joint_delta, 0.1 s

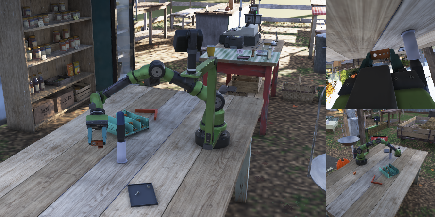R joints -25 56 -6 67 31 87 35, 441 347 79, -32 67 -67, -90 -43 0, 51. Camera -346 1702 771, 32 -89 -33, -94 -34 1

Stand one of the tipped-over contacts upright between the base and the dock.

R544485524537387588369490
